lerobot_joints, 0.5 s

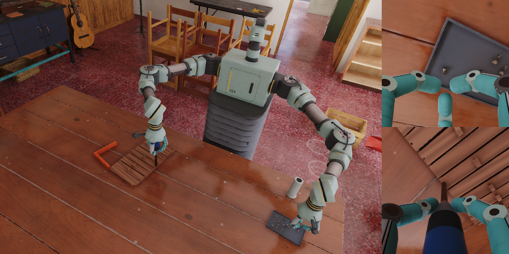R joints 91 37 -92 82 -125 109 -5, 569 -237 123, -2 -2 -100, -96 -27 2, 21, tips 0 -18 145, 15 8 146, -19 9 146. L joints 77 54 -86 66 -124 97 -61, 550 470 32, 0 0 -100, 73 -68 0, 13, tips 0 15 132, 12 -7 132, -13 -7 132. Torso joints 305. Base. Camera 1289 244 997, -71 -30 -64, -45 89 8
{"right_j1.pos": 90.5, "right_j2.pos": 36.5, "right_j3.pos": -92.2, "right_j4.pos": 82.0, "right_j5.pos": -124.8, "right_j6.pos": 108.6, "right_j7.pos": -4.8, "right_grip.pos": 15, "right_thumb_x.pos": 0.0, "right_thumb_y.pos": -18.3, "right_thumb_z.pos": 145.4, "right_index_x.pos": 14.6, "right_index_y.pos": 8.4, "right_index_z.pos": 145.8, "right_middle_x.pos": -19.0, "right_middle_y.pos": 9.0, "right_middle_z.pos": 145.6, "left_j1.pos": 76.7, "left_j2.pos": 54.4, "left_j3.pos": -85.5, "left_j4.pos": 66.2, "left_j5.pos": -124.1, "left_j6.pos": 97.0, "left_j7.pos": -60.8, "left_grip.pos": 9, "left_thumb_x.pos": 0.0, "left_thumb_y.pos": 14.8, "left_thumb_z.pos": 132.0, "left_index_x.pos": 12.4, "left_index_y.pos": -7.3, "left_index_z.pos": 132.3, "left_middle_x.pos": -12.6, "left_middle_y.pos": -7.3, "left_middle_z.pos": 132.5, "t1.pos": 304.5, "forward.pos": 0.0, "left.pos": 0.0, "turn_left.pos": 0.0}

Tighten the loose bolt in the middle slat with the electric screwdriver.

{"right_j1.pos": 89.9, "right_j2.pos": 36.7, "right_j3.pos": -92.2, "right_j4.pos": 82.0, "right_j5.pos": -124.9, "right_j6.pos": 108.1, "right_j7.pos": -4.7, "right_grip.pos": 5, "right_thumb_x.pos": -2.0, "right_thumb_y.pos": 1.8, "right_thumb_z.pos": 134.4, "right_index_x.pos": -6.4, "right_index_y.pos": 0.0, "right_index_z.pos": 133.9, "right_middle_x.pos": 11.1, "right_middle_y.pos": -10.4, "right_middle_z.pos": 122.9, "left_j1.pos": 76.7, "left_j2.pos": 54.4, "left_j3.pos": -85.5, "left_j4.pos": 66.2, "left_j5.pos": -124.1, "left_j6.pos": 97.1, "left_j7.pos": -60.8, "left_grip.pos": 9, "left_thumb_x.pos": 0.0, "left_thumb_y.pos": 14.9, "left_thumb_z.pos": 132.1, "left_index_x.pos": 12.1, "left_index_y.pos": -7.5, "left_index_z.pos": 132.3, "left_middle_x.pos": -12.1, "left_middle_y.pos": -6.8, "left_middle_z.pos": 132.0, "t1.pos": 304.4, "forward.pos": 0.0, "left.pos": -0.1, "turn_left.pos": 0.0}
